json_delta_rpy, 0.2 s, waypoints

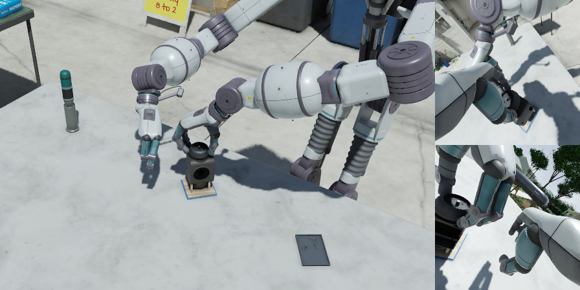R 800 -135 120, 17 11 -98, 59 79 19, 39, tips 22 17 145, 22 99 147, 8 55 93. L 673 -61 157, -7 1 -100, -57 82 5, 54, tips 21 -19 153, 34 -94 154, 9 -93 154. Base. Camera 1482 913 1112, -54 -59 -60, -76 64 5

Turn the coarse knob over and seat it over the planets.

{"right": {"position": {"x": -0.2, "y": 0.0, "z": 0.1}, "thumb": {"thumb_x": -0.1, "thumb_y": 0.8, "thumb_z": 0.5}, "index": {"index_x": 0.1, "index_y": 0.1, "index_z": -0.5}, "middle": {"middle_x": 0.0, "middle_y": 0.0, "middle_z": 0.1}}, "left": {"position": {"x": 0.6, "y": -0.8, "z": -1.0}, "rotation": {"roll": 0.2, "pitch": -0.5, "yaw": -0.5}, "grip": 0.33, "thumb": {"thumb_x": 1.0, "thumb_y": -6.0, "thumb_z": 0.0}, "index": {"index_x": -0.6, "index_y": 4.1, "index_z": 0.2}, "middle": {"middle_x": 0.0, "middle_y": 3.0, "middle_z": -1.0}}}
